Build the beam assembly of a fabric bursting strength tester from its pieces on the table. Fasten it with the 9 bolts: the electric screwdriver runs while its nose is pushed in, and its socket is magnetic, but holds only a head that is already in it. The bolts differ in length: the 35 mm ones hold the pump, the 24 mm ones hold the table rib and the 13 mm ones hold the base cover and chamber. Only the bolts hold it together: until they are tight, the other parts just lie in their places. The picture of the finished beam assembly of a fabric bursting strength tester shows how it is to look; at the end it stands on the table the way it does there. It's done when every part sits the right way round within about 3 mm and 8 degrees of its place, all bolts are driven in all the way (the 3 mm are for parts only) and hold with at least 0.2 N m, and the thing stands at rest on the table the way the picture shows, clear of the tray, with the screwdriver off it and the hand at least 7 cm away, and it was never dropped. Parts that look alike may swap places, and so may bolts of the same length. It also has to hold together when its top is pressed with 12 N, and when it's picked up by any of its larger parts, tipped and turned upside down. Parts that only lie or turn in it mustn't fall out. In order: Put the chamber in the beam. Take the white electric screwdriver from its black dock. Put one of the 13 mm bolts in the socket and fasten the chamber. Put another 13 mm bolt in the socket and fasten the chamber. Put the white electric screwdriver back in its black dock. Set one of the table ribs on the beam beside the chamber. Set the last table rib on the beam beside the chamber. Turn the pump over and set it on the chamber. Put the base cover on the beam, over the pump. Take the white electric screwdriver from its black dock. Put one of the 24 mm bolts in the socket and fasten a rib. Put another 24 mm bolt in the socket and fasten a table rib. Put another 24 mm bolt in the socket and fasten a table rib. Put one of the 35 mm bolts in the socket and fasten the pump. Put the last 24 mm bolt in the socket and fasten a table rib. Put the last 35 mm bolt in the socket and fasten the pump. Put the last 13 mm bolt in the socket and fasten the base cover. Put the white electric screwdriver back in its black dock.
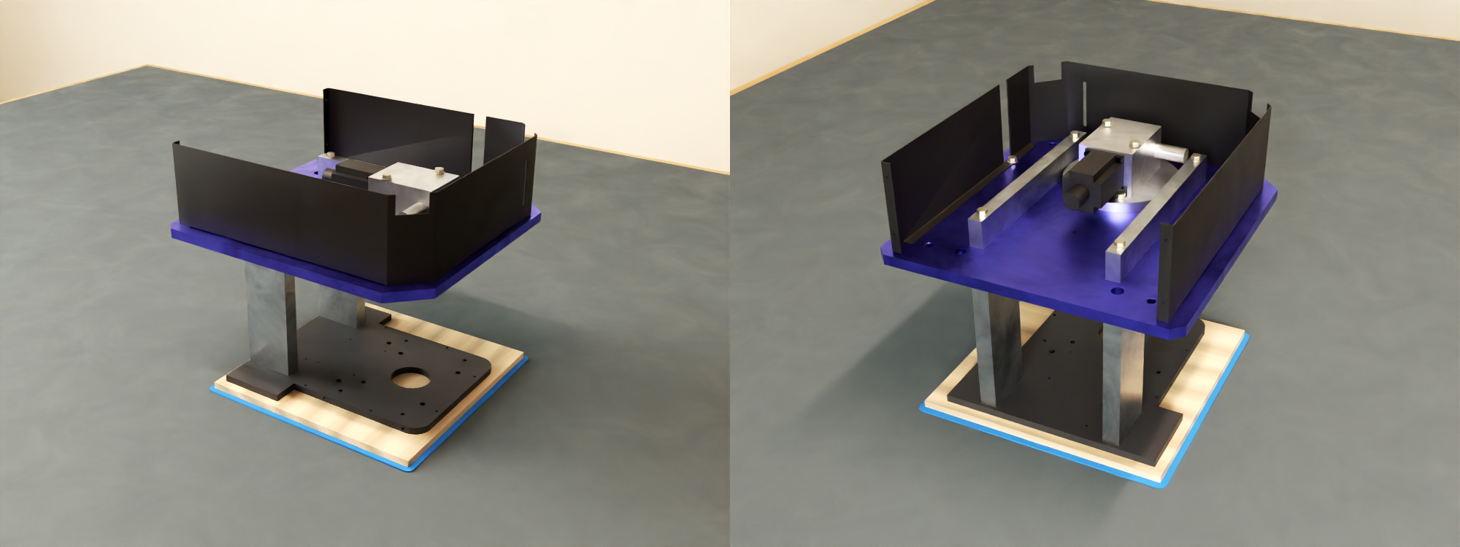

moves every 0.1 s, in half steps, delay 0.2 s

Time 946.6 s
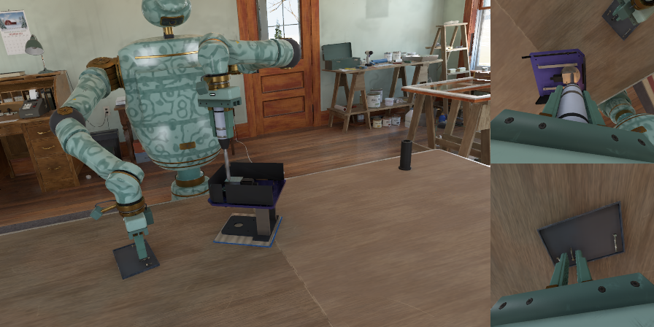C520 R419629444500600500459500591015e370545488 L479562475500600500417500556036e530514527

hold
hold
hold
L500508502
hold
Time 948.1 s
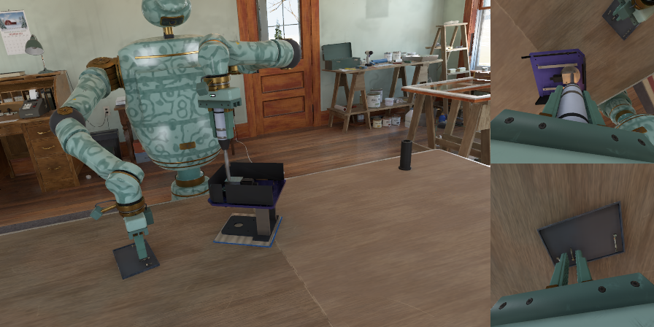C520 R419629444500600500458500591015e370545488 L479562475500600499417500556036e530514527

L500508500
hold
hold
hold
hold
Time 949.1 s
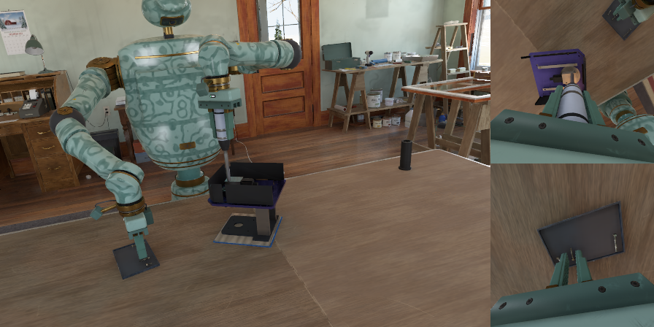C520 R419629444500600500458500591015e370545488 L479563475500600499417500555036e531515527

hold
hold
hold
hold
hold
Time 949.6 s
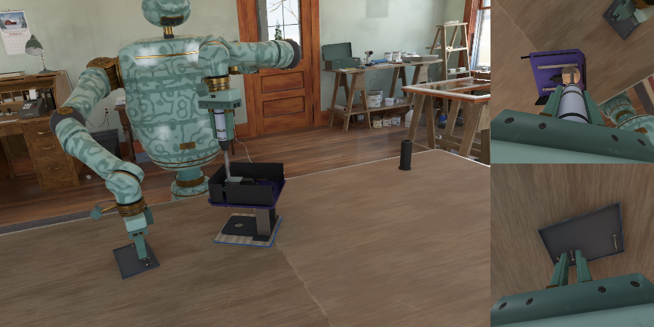C520 R419629444500600500459500591015e370545488 L479563475500600499417500556036e530515527

hold
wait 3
L498506502
L498500502
L500490502
L500476502
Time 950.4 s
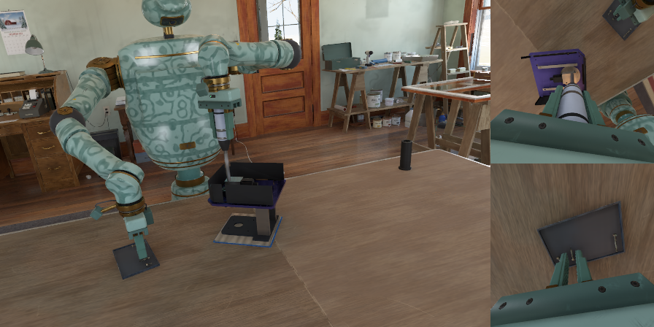C520 R419629444500600500458500591015e370545488 L479563475500600499417501556036e530514527

L500464500
L500460500
L500472502
L500484502
hold
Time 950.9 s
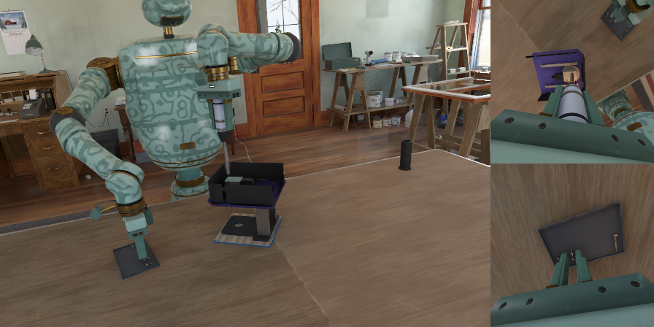C520 R419629444500600500459500591015e370545488 L479555475500600499417500556036e530509527

hold
hold
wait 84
R500500502500500500495
R500506502500502500500
R500510502
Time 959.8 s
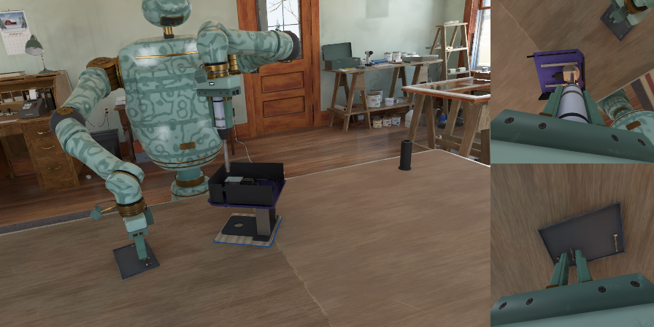C520 R419630444500600500459500591009e370545488 L479555475500600499417500556036e530509527

R498512502498502500500
R498512502
R500510502
R502506502
R500504500
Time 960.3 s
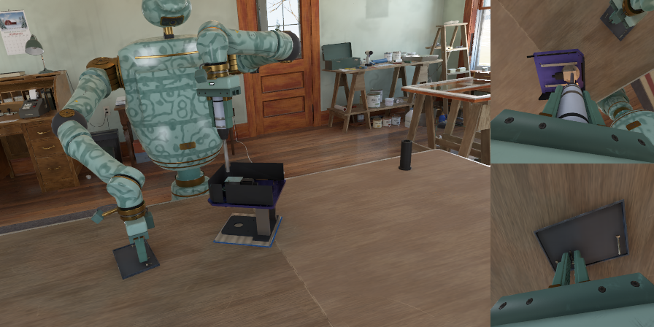C520 R419633444500600499460501592009e371547488 L479555475500600499417500556036e530509527

R500502500
hold
hold
R500502502500500500497
hold
hold
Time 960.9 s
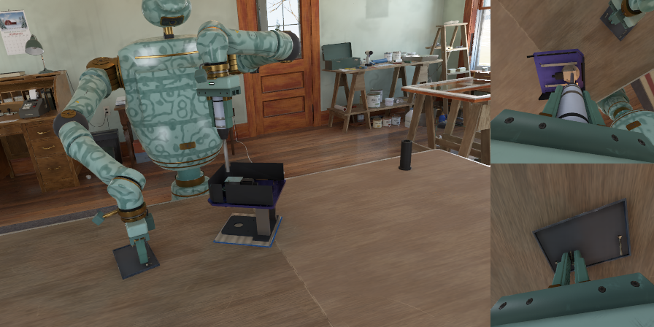C520 R419633444500600499460501592003e371548489 L479555475500600499417500556036e530509527

hold
hold
R504500504
R506500504
R506500504
R504500502500500500495
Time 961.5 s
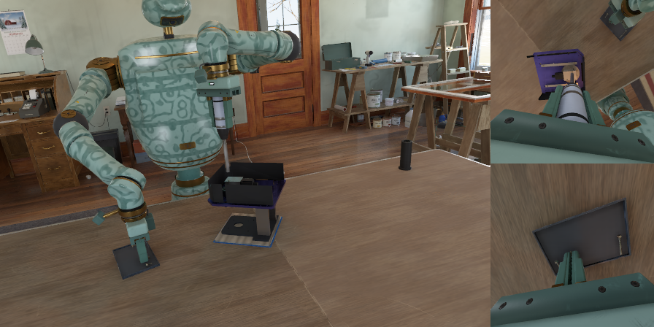C520 R419633444500600499460501592003e371548488 L479555475500600499417500556036e530509527

hold
hold
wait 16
R500496502 L500494500
R498492500 L498490500
R500482500500500498500 L496480502500504500500
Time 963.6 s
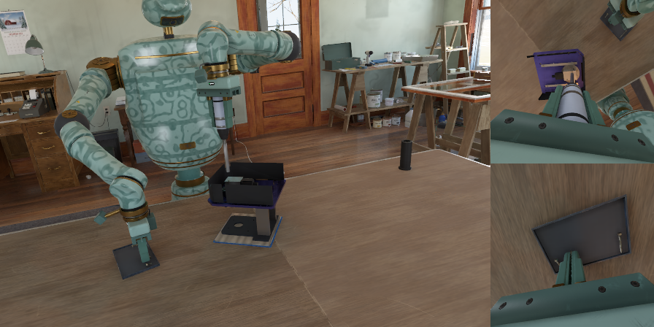C520 R420633444500600499460501592002e372548488 L479555475500600499417500556036e530509527

R502470504500502494500 L492470504500508500500
R506458506502504484500 L480460504500512500500
R508450510502508474500 L466454504500514500500
R514446518504510462500 L456454502500518500500
R522446528504512450500 L446458502500522500500
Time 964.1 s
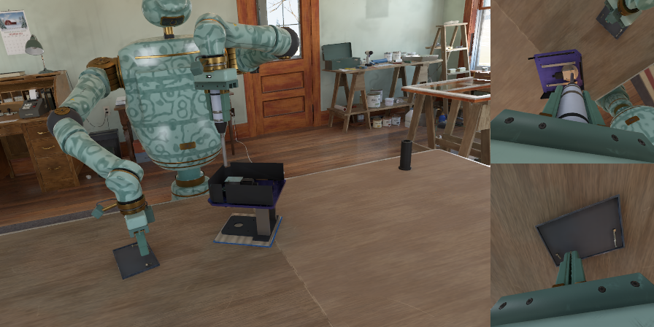C520 R421626445509600500462504592002e363544488 L476548475500600500421500562036e526504526

R530444534506514444500 L440464504500522500500
R534442540508514442500 L436470504500522502500
R534444544510514440500 L436478504500522502500
R534446548512512440500 L434482504500522500500
R534446550512512440500 L432490502498522500500
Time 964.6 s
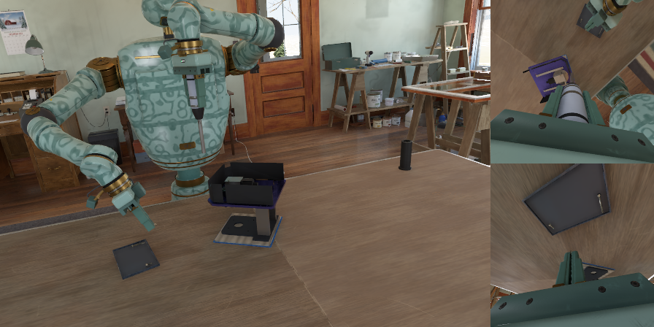C520 R428611453553585500478513597002e341546495 L461539476499600500435499576036e514498522

R532448550512510440500 L434500500498522500500
R532450550514508440500 L446512500500520500500e456522486
R532452552516508440500e480558556 L460520502500516502500
R530456550516506444500 L474522500500512502500
R524456542512506450500 L486514504498508500500
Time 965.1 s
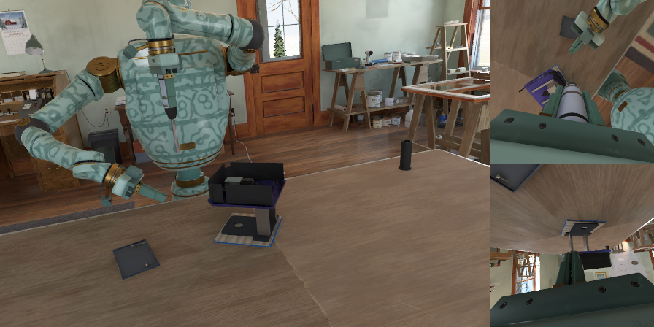C520 R438596468592539502495507600002e330558508 L443541476499600501453499588036e501501518

R518472536510504460500e512566554 L494516506
R512480522508502474500
R506490512504500486500e510530526 L502500500
hold
hold
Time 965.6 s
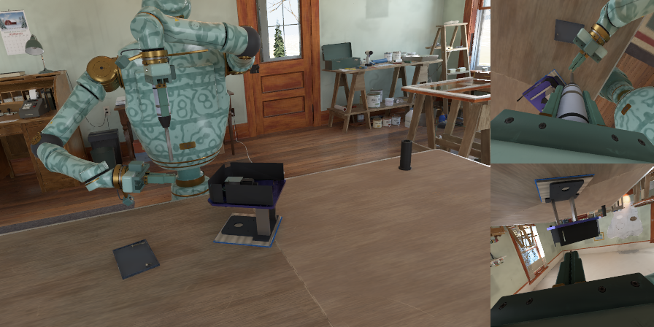C520 R442589476599510501499500600002e332570520 L441543476499600500456500590036e500503517

hold
L500498500
R500500502
hold
hold
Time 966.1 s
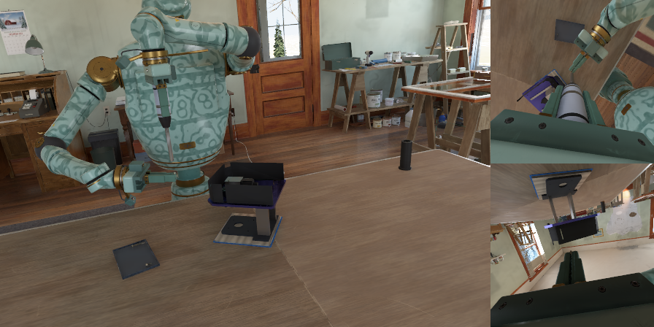C520 R442589476600509501499500600002e332571520 L441544476499600500456500590036e500503517

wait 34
L500498502
L502504502
L502510500
L502518500
L500524502
L500522502
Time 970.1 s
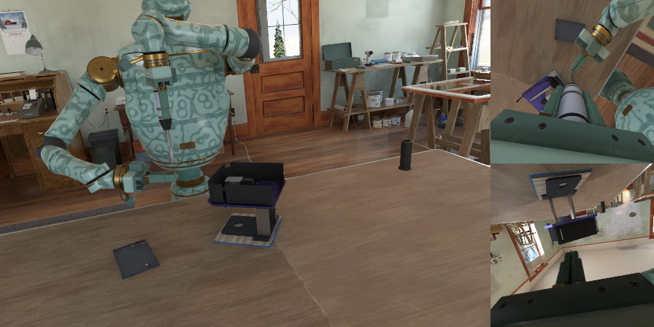C520 R442589476600509501499500600002e332571520 L441547476499600500456500590036e500505517

L500516502
L500510502
L500506502
R500498502 L500506502e500514498
L500506502
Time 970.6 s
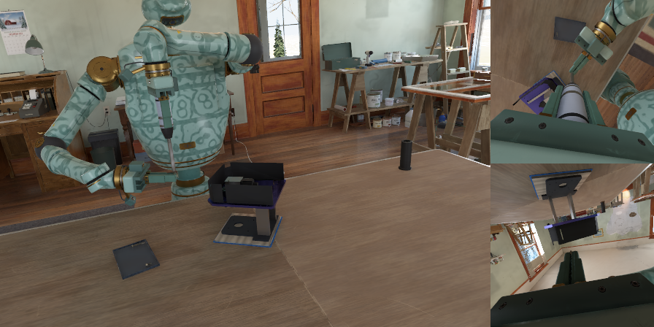C520 R442589476600509501499500600002e332571520 L441552476499600500456500590036e501509517

L500504500
L500502500
R500496502500500498500 L500502502500500500500
hold
L500500502
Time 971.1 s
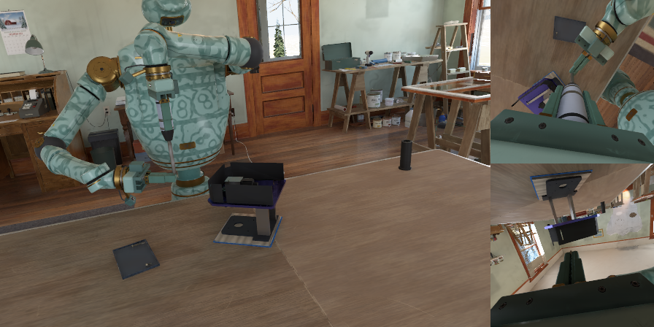C520 R442589476600509501499500600002e332571520 L441553476499600500456499590036e501511516

hold
R500496500
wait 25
L500504502
L500510502
L500512502
L500512502
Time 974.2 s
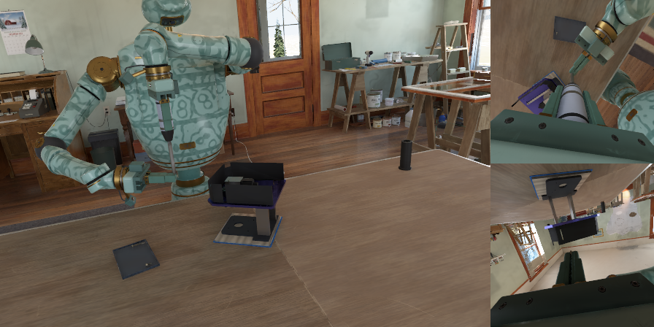C520 R442589476600509501499500600002e332571520 L441553476499600500456500590036e501511516

hold
L498506502
L496504502
hold
L498500502
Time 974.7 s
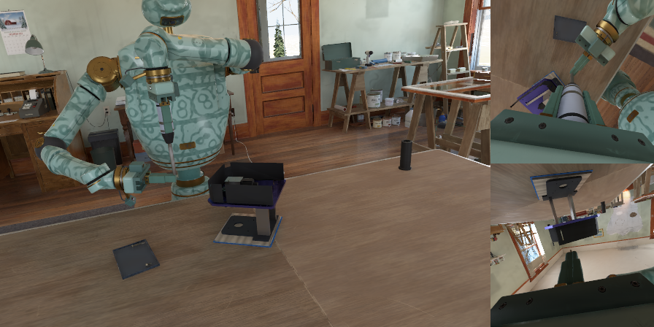C520 R442589476600509500500500600000e332571520 L441554476499600500456499590035e501512516

L502494502
L500494502
hold
hold
hold
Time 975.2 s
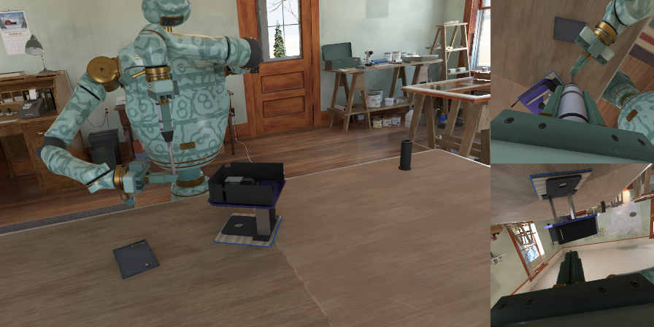C520 R442589476600509501499500600002e332571520 L441553476499600500456500590036e501511516

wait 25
R500498502500500500516
hold
hold
hold
hold
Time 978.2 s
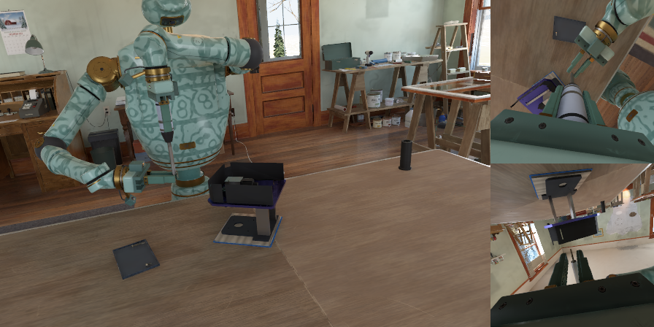C520 R442589476600509501499500600018e332571520 L441554476499600500456499590036e501511516

hold
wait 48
R496498500 L500494502
R490498500 L500488502
R482496502496500502500e492502514 L504478502500498500500
R476494502490500502500 L510468502500496500500
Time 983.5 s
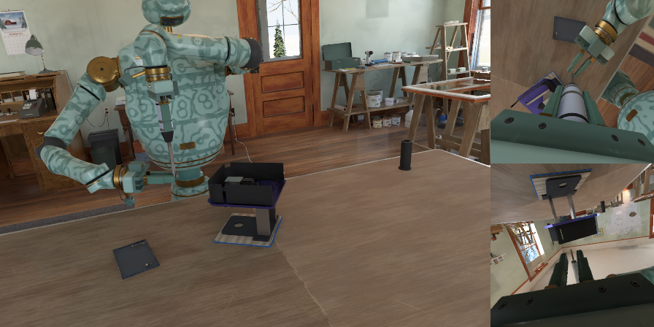C520 R441589476600509501499500600018e332571521 L441552476499600500456499590036e501511516

R472494502480498506500 L522458504500492500500
R472494500468494512500 L534452504500488500500
R474496498456490518500 L546454504500486500500
R476498494446488522500 L558462506500484500500
R476502492444486524500 L566470508500482500500
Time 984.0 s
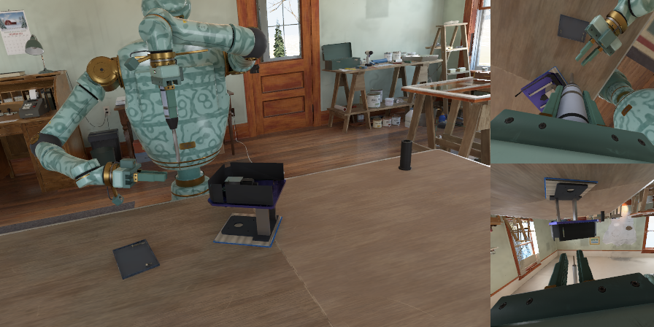C520 R434587476598518501494524597018e326567522 L448543476499600500449499586036e506502519

R476510492442484524500 L572474508500482500500
R478516492442480524500 L574478508500484500500
R478520492444476524503 L574484508500484500500
R480520492446474524500 L574490506500484498500e552500524
R482522490446472524497 L574492508500484498500
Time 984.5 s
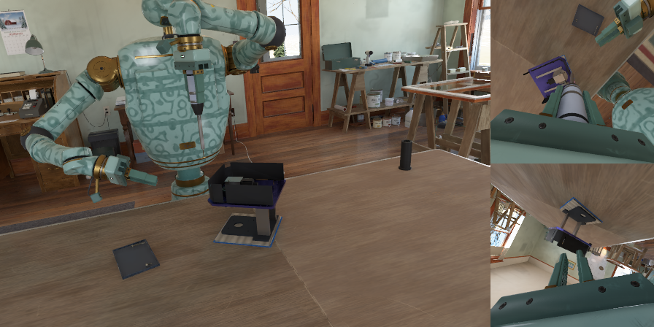C520 R427591472590543502466570563021e323561520 L470536478498600499434500575036e522498525

R484522490448470522500 L572496508502482500500
R482522490448468524496 L574498508500482500500
R482524490450464524500 L574504508500484500500
R484526492454462524500 L574508506500484500500
R484528492454460524500 L574516506500484500500
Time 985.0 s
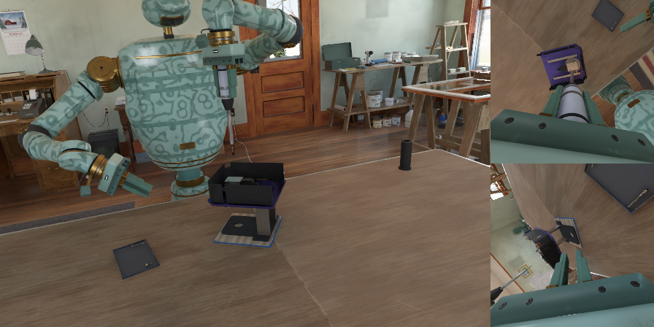C520 R422598469578563502437577509015e324560516 L490537480498600499423499564036e536499533

R484526494456458524500 L570522508500484498500
R486526494458456524500 L562528506500484498500
R486528492460456524503 L550532504500484500500
R484526490462454524500 L534538504500488500500
R484526492464450524500 L520540504500492500500
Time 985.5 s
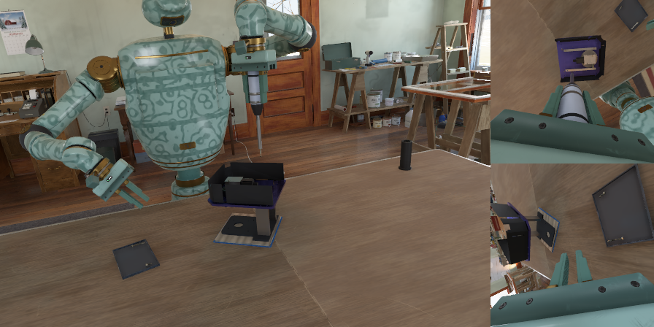C520 R418606467561579502431554453018e328560512 L507545481499600499414500551036e546504541

R486524492466448524496 L508536504500494500500e508532504
R486526494470448524500 L502528502
R486526496472448524500 L500520502
R486528496474446526500e520510482 L500516502
R488524494478444524500 L500508500
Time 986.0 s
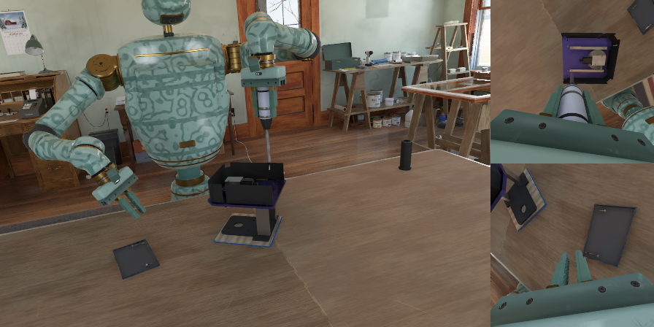C520 R415613465540592502458520412014e334559509 L509554481499600499413500549036e548511542

R486526494480442524500 L500504500
R488524496482442524500 L498500502
R488524498484442524500
R488524496488442524500 L500498502
R488526496492442524500
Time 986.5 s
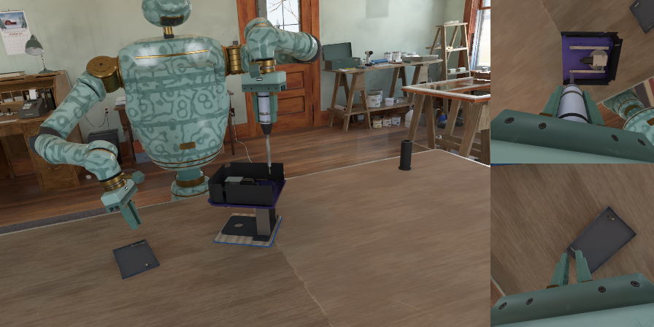C520 R412620464519598502505501400014e341561504 L509556481499600499413500549036e549513542

R490526498494448522500
R494526500494458518500
R496522498496472512500
R498518500498486506500
R498514500500494502500
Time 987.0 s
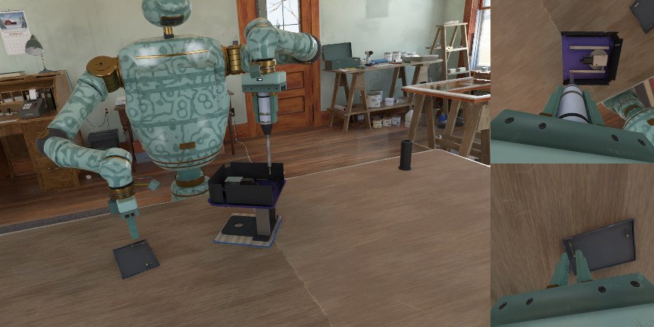C520 R410627463501600501546500411014e348562501 L509556481499600499413500549036e549513542

R500508502500498500500
R500504502
hold
hold
hold
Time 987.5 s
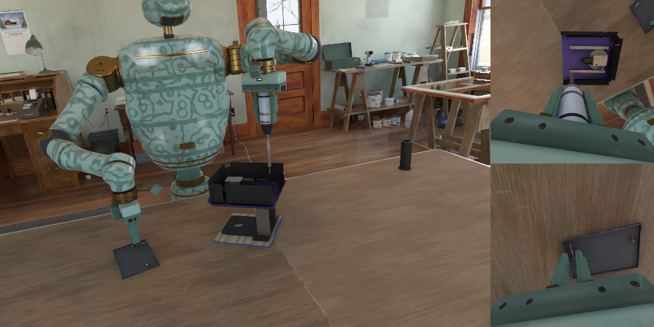C520 R410629463500600500549500413014e349563502 L509556481499600499413500549036e549513542

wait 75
L500500500
L500506500
L498512502
L498512502
L500510502
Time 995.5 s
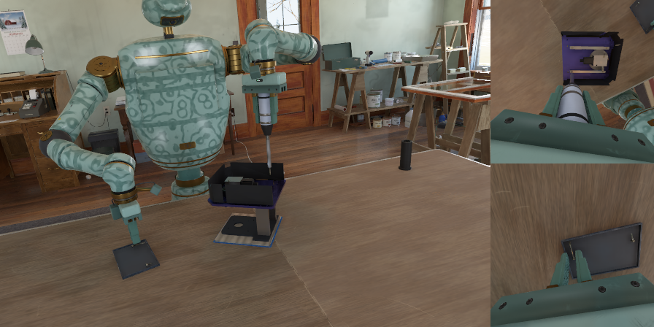C520 R410629463500600500549500413014e349563502 L509557481499600499413500549036e549514542

L500506502
L500504502
L500506502
L500504500
L500502500
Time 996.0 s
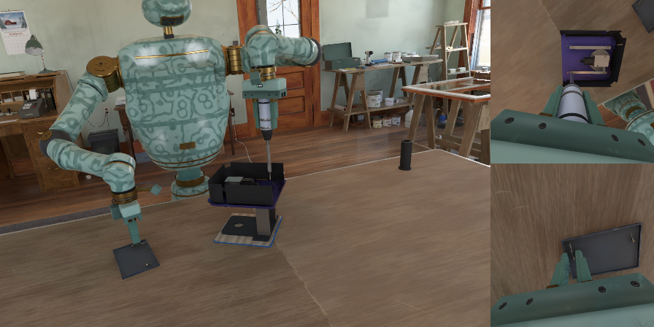C520 R410629463500600500549500413014e349563502 L509560481499600499413500549036e549516542

hold
hold
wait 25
L500500502
L500504502
L500510502
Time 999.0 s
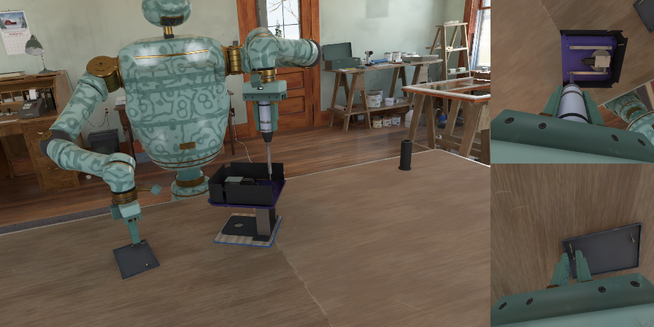C520 R410629463500600500549500413014e349563502 L509562481499600499413500549036e549517542

L500512502
L500508500
L500502500
L500500502
hold
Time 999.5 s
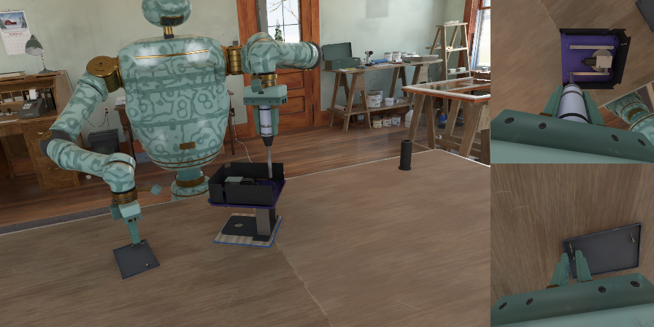C520 R410629463500600500549500413014e349563502 L509564481499600499413500549036e549518542

hold
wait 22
L500502500
L498506500
L500510500
L500510502
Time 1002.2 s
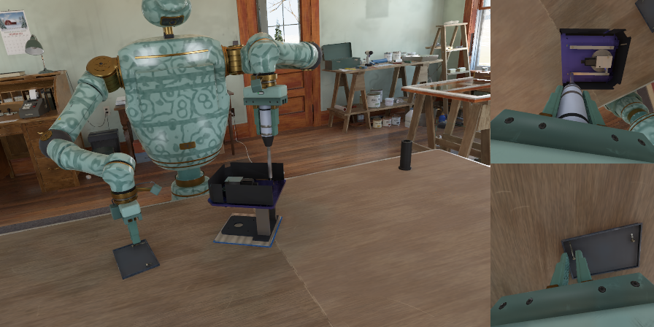C520 R410629463500600500549500413014e349563502 L509565481499600499413500549036e549519542

L500510500
L498508500
hold
hold
L500508500
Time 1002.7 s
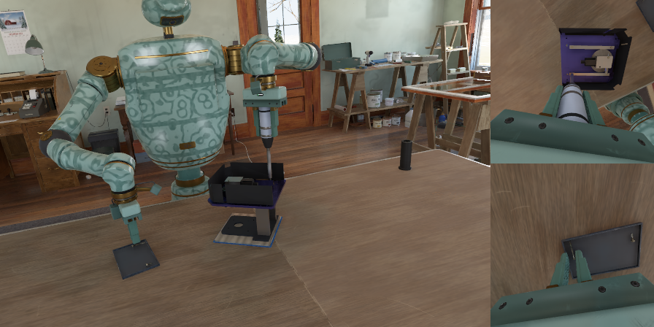C520 R409629463500600500549500413014e349563502 L509566481499600499413500549036e549519542

hold
hold
L500510500
hold
hold
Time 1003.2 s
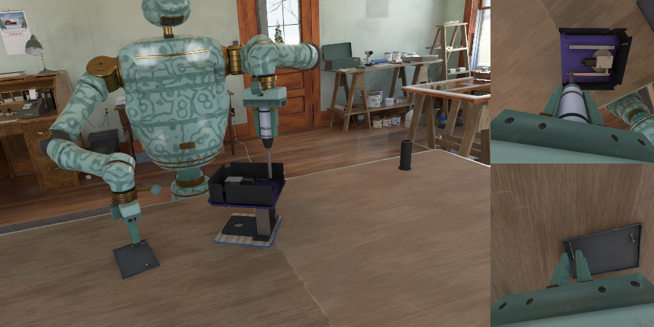C520 R409629463500600500549500413014e349563502 L509566481499600499413500548036e549519542

hold
hold
hold
hold
hold
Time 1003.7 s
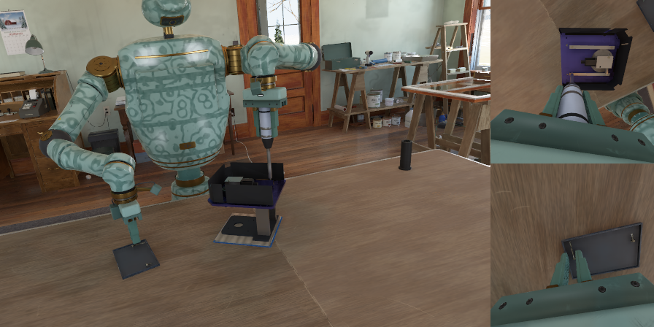C520 R409629463500600500549500413014e349563502 L509566481499600499413500548036e549519542

hold
L500510500
hold
hold
L502510500
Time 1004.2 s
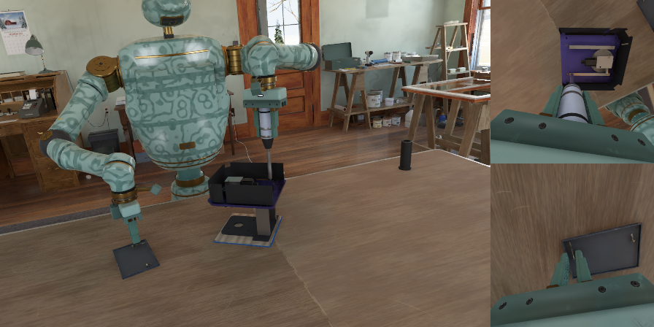C520 R409629463500600500549500413014e349563502 L509566481499600499413500548036e549519542

hold
hold
hold
hold
L500510500
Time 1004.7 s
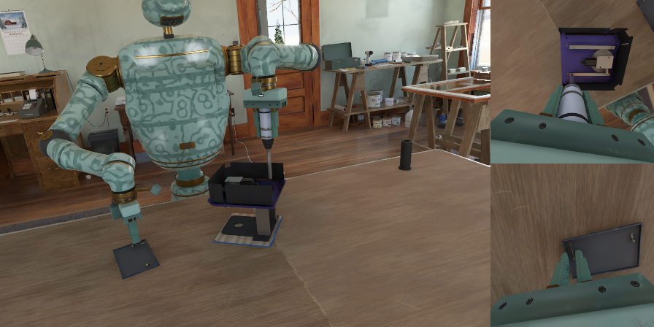C520 R409629463500600500549500413014e349563502 L509566481499600499413500548036e549520542

hold
hold
L500510500
hold
L500510500
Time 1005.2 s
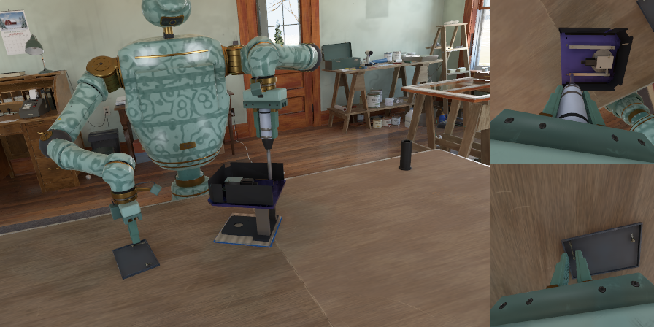C520 R409629463500600500549500413014e349563502 L509567481499600499413500548036e549520542

hold
hold
L500510500
hold
hold
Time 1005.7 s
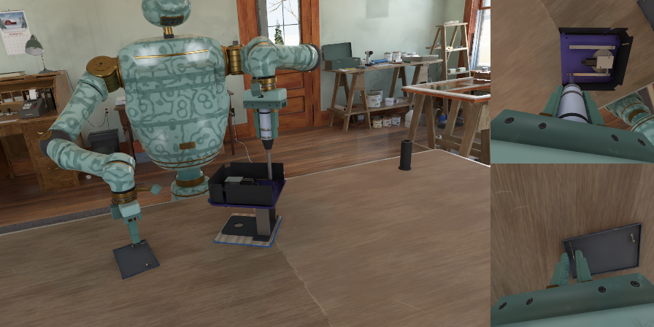C520 R409629463500600500549500413014e349563502 L509567481499600499413500548036e549520542

L500510500
hold
hold
L500510500
hold
